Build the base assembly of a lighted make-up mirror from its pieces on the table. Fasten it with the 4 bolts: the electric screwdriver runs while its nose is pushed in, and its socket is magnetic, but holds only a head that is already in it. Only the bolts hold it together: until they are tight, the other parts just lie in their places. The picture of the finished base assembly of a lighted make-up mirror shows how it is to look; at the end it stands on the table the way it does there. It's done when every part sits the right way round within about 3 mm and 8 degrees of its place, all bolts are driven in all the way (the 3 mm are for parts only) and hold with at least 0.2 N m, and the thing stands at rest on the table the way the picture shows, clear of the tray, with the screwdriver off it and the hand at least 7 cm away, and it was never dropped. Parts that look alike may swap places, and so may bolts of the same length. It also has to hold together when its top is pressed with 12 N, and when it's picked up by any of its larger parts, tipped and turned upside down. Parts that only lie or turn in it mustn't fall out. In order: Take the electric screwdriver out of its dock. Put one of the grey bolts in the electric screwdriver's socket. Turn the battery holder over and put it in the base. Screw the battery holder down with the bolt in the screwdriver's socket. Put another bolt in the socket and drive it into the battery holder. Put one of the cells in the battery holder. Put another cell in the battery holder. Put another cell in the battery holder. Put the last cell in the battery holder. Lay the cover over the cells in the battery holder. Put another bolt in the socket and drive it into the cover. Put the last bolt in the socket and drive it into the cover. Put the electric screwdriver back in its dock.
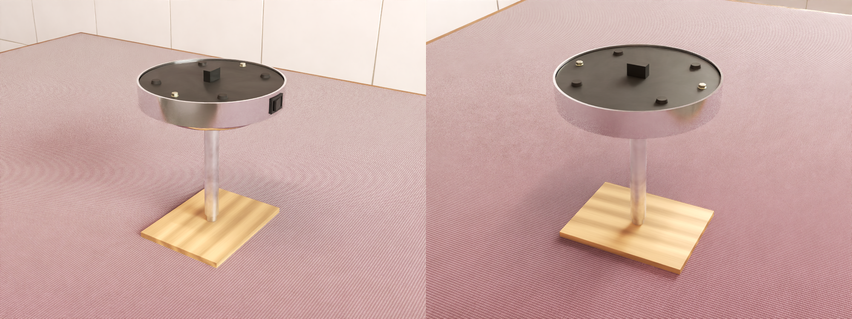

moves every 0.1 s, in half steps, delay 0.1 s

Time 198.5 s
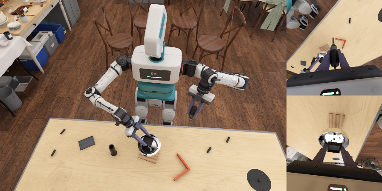C551 R501768372555580477539500592057e410730438 L566722390482596477578499437030e640698431

hold
hold
hold
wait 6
R509504499500496500500
R518510498500494500500
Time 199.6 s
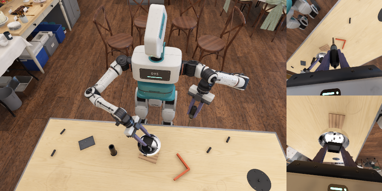C551 R501768372555580477539500592057e410730438 L566722390482596477578499437030e640698431

R516522499
R507530500
R503530501
R501526502
hold
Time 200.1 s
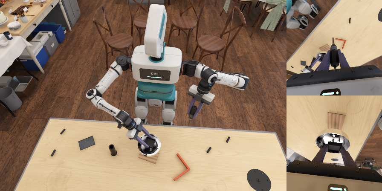C551 R504774372556580478536500593057e412733437 L566722390482596477578499437030e640698431

R498504501
hold
R500500500
hold
hold
hold
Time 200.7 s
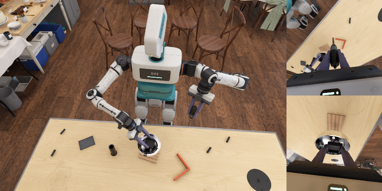C551 R504776372556580478536500593057e412734437 L566722390482596477578499437030e640698431

hold
hold
hold
hold
hold
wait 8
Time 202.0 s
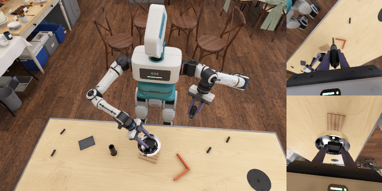C551 R504776372556580478536500593057e412734437 L566722390482596477578499437030e640698431

hold
hold
hold
hold
hold
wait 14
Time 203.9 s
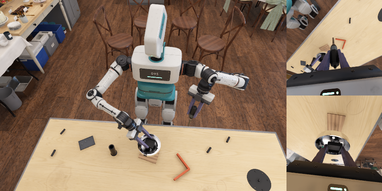C551 R504776372556580478536500593057e412734437 L566722390482596477578499437030e640698431

hold
hold
hold
hold
hold
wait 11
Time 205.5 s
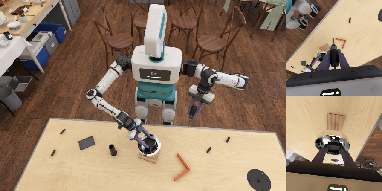C551 R504776372556580478536500593057e412734437 L566722390482596477578499437030e640698431

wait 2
L497498499
R500508500 L479502492
R498516501500498500500 L456506483
R497516499 L435510472
R499508498 L420512465500498500500
R500506500 L414512464
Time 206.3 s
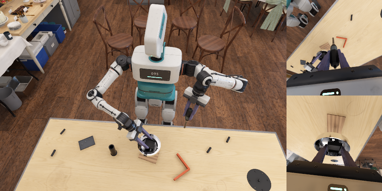C551 R503779372556580479536500593057e412735438 L558724387482596477578499438030e634697424

R500506500 L411510463
R500504500 L409510460
L409510460498498501500e424486458
L412508461
L414506460
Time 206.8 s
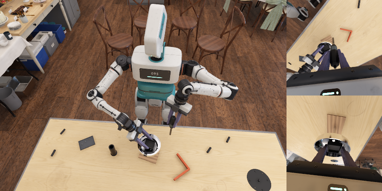C551 R503779372556580479536500593057e412736438 L533727376483596477579499439030e613694409

L412506461498498501500
L412506461
L425510467
L443516472
L462522481
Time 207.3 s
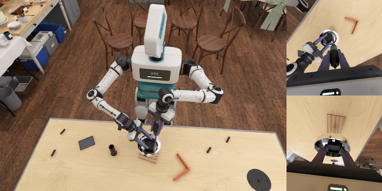C551 R503779372556580479536500593057e412736438 L510730366484596476580499440030e591693402

L480526491e486506497
L492526495
L499522498
L499516498
L500506500
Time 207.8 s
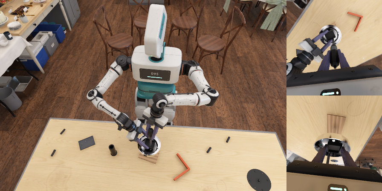C551 R503779372556580479536500593057e412736438 L504737363483596476580499440030e586695401

hold
hold
hold
hold
hold
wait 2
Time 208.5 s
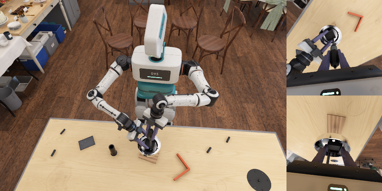C551 R503779372556580479536500593057e412736438 L504738363483596476580499440030e587696401

hold
hold
hold
hold
hold
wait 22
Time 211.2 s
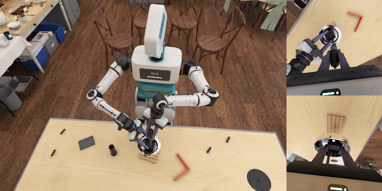C551 R503779372556580479536500593057e412736438 L504738363483596476580499440030e587696401

hold
hold
hold
hold
hold
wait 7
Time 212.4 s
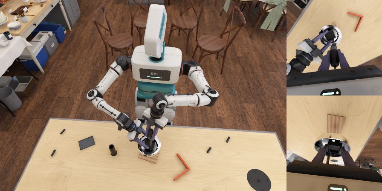C551 R503779372556580479536500593057e412736438 L504738363483596476580499440030e587696401

hold
hold
hold
hold
hold
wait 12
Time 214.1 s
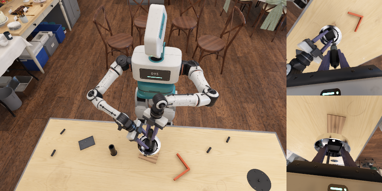C551 R503779372556580479536500593057e412736438 L504738363483596476580499440030e587696401

hold
hold
hold
hold
hold
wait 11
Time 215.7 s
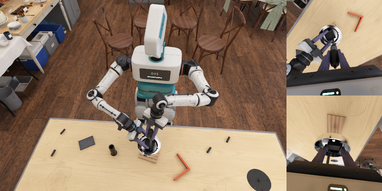C551 R503779372556580479536500593057e412736438 L504738363483596476580499440030e587696401

hold
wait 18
R500502500
R500500500
R497500499
hold
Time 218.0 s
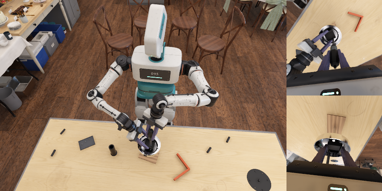C551 R503779372556580479536500593057e412736438 L504738363483596476580499440030e587696401

hold
R498500501
hold
R500502500
hold
hold
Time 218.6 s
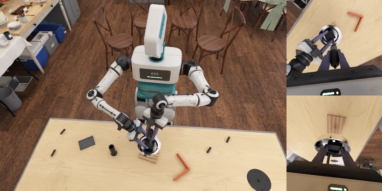C551 R503779372556580479536500593057e412736438 L504738363483596476580499440030e587696401

hold
hold
hold
hold
hold
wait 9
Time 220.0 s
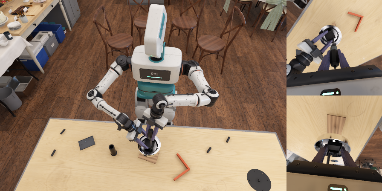C551 R503779372556580479536500593057e412736438 L504738363483596476580499440030e587696401

hold
hold
hold
hold
hold
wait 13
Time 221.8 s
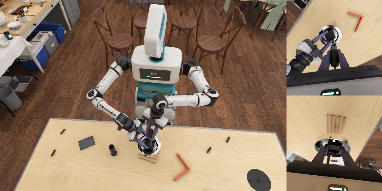C551 R503779372556580479536500593057e412736438 L504738363483596476580499440030e587696401

hold
hold
hold
hold
hold
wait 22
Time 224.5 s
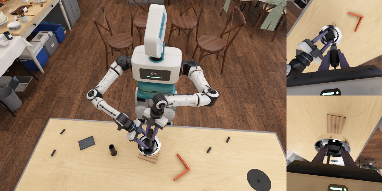C551 R503779372556580479536500593057e412736438 L504738363483596476580499440030e587696401

hold
hold
hold
hold
hold
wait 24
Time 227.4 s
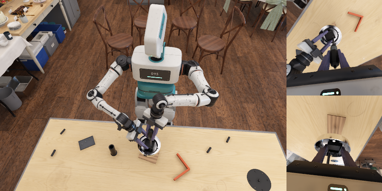C551 R503779372556580479536500593057e412736438 L504738363483596476580499440030e587696401

R501500502
R501498502
hold
R502500499
hold
R500502500
R501502502
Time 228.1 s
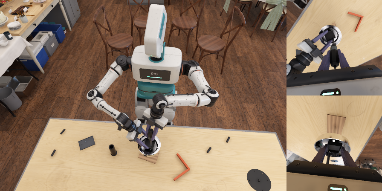C551 R503779372556580479536500593057e412736438 L504738363483596476580499440030e587696401

hold
hold
hold
hold
hold
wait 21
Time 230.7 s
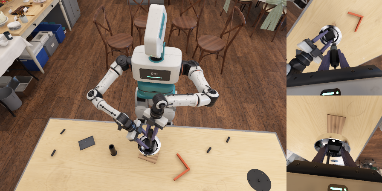C551 R503779372556580479536500593057e412736438 L504738363483596476580499440030e587696401

hold
hold
hold
hold
hold
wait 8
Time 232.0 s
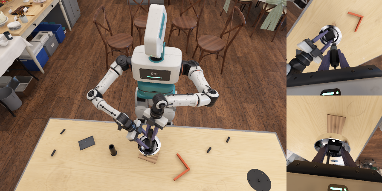C551 R503779372556580479536500593057e412736438 L504738363483596476580499440030e587696401

hold
hold
hold
hold
hold
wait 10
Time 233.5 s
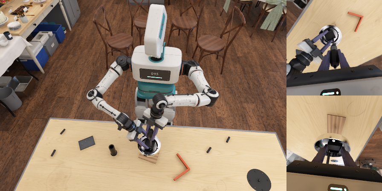C551 R503779372556580479536500593057e412736438 L504738363483596476580499440030e587696401

hold
hold
hold
hold
hold
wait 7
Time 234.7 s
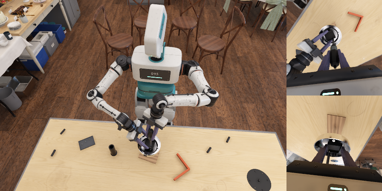C551 R503779372556580479536500593057e412736438 L504738363483596476580499440030e587696401

hold
hold
hold
hold
hold
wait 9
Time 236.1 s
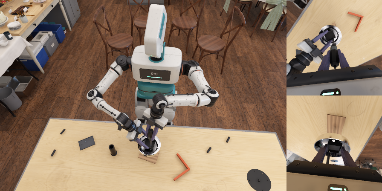C551 R503779372556580479536500593057e412736438 L504738363483596476580499440030e587696401

hold
hold
hold
hold
hold
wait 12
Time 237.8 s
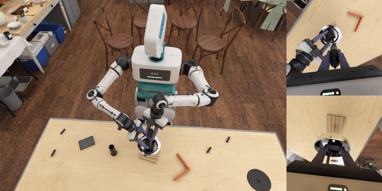C551 R503779372556580479536500593057e412736438 L504738363483596476580499440030e587696401

hold
hold
hold
hold
hold
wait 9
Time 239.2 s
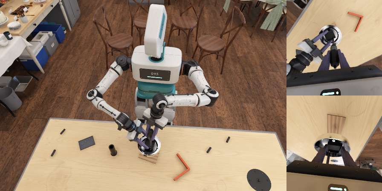C551 R503779372556580479536500593057e412736438 L504738363483596476580499440030e587696401

hold
hold
hold
hold
hold
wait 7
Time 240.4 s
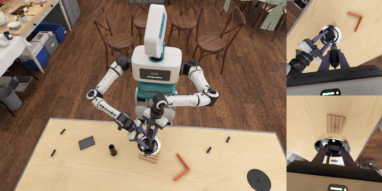C551 R503779372556580479536500593057e412736438 L504738363483596476580499440030e587696401

hold
hold
hold
hold
hold
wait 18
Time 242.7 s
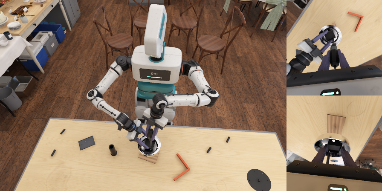C551 R503779372556580479536500593057e412736438 L504738363483596476580499440030e587696401

hold
hold
hold
hold
hold
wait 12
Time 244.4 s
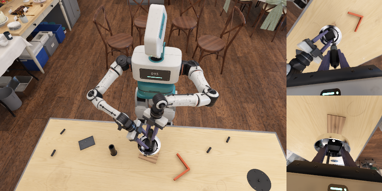C551 R503779372556580479536500593057e412736438 L504738363483596476580499440030e587696401

hold
hold
hold
hold
hold
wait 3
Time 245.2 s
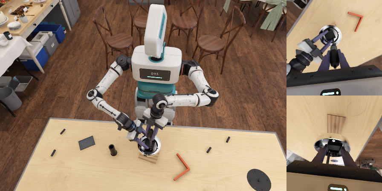C551 R503779372556580479536500593057e412736438 L504738363483596476580499440030e587696401

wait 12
R500504500500500500497
hold
R500504500501500502497
R500504500501500502497
R500504500500500500497
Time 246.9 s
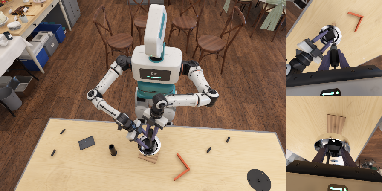C551 R503779372556580479536500593057e412736438 L504738363483596476580499440030e587696401

R500504500500500500497 L500504500
L500510500
R500502500 L500512500
L499508498
L499504498
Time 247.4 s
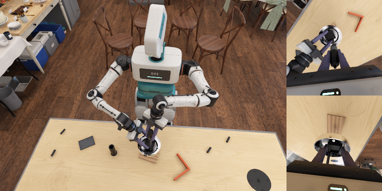C551 R503779372556580479536500593057e412736438 L504740363483596476580499440030e587697401

L500502500
L500504500
L502504499
L502504499
L500504500
